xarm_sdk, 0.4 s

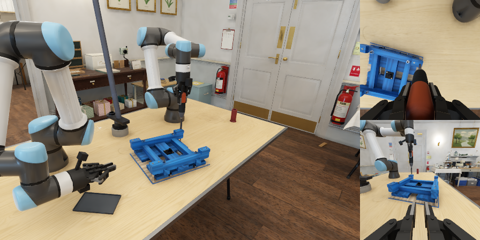R 424 -326 115, -1 100 -9, 100 0 0, 16. L 340 182 268, 3 0 -100, 0 100 0, 36. Camera 1106 -685 624, -62 69 -38, 73 68 4
right.set_servo_cartesian([424.1, -325.8, 115.0, -177.7, -84.5, 88.0])
right.set_gripper_position(159)
left.set_servo_cartesian([339.7, 182.5, 268.0, -180.0, 1.5, -180.0])
left.set_gripper_position(360)

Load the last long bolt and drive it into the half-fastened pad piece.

right.set_servo_cartesian([424.3, -326.0, 115.3, -177.2, -84.6, 87.5])
left.set_servo_cartesian([340.5, 182.7, 263.3, -180.1, 1.3, -180.0])
left.set_gripper_position(9)
